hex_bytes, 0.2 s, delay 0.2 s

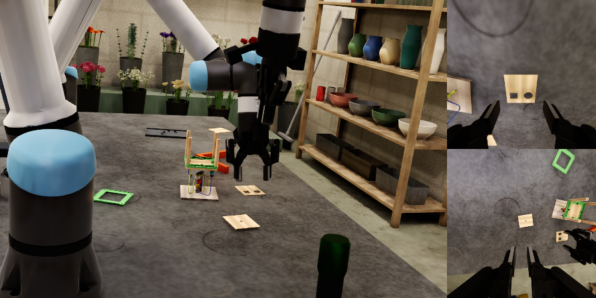R 100 182 990, -3 99 12, -28 -12 95, 19. L 111 393 1249, 9 97 -23, 93 0 37, 69. Camera 439, 3 26 97, 100 -10 0

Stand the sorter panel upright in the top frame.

8207B3806852818800C738027FF8008008008003A8
